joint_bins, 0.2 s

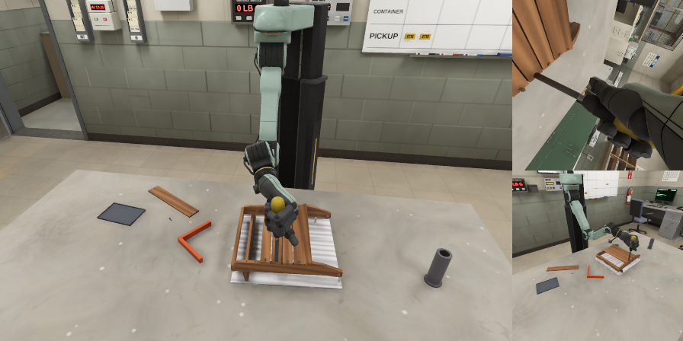R joints -34 31 94 21 -56 -101, 703 470 217, 92 22 -34, -27 96 -10, 0, tips 79 115 95, 28 40 87, 7 38 84, -15 33 70. Torso joints 534. Base. Camera 1147 823 768, -64 -56 -53, -65 76 -1

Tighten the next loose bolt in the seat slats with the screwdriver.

128 128 128 128 128 128 0 128 128 128 128 128 128 128 128 128 128 128 128 128 128 128 128
